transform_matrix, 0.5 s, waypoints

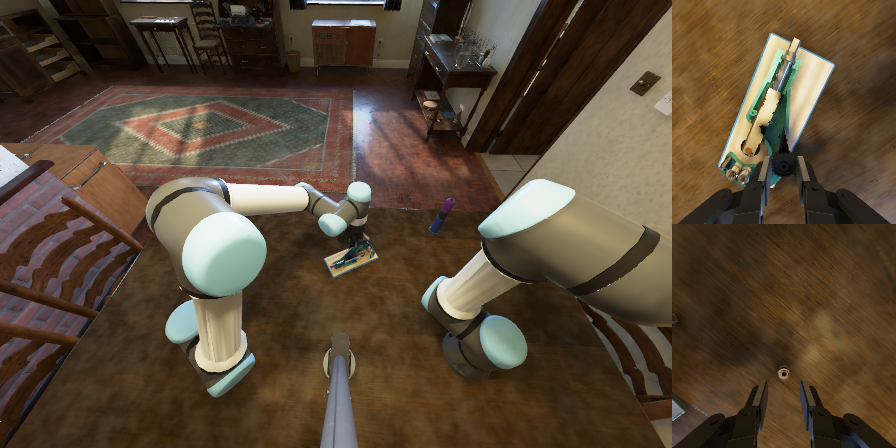R 388 -578 69, 0 0 -100, -64 77 0, 34. L 435 -37 81, 1 0 -100, 59 81 0, 26. Camera -85 5 857, 61 4 -79, 6 -100 0
right matrix: -0.769 -0.640 0.000 0.388 -0.640 0.769 -0.002 -0.578 0.001 -0.002 -1.000 0.069; gripper: 0.034
left matrix: -0.806 0.592 0.010 0.435 0.592 0.806 -0.005 -0.037 -0.010 0.002 -1.000 0.081; gripper: 0.026

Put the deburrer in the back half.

right matrix: -0.768 -0.640 0.000 0.388 -0.640 0.768 -0.003 -0.578 0.001 -0.002 -1.000 0.070
left matrix: -0.801 0.599 0.001 0.435 0.599 0.801 -0.005 -0.036 -0.003 -0.003 -1.000 0.072; gripper: 0.000
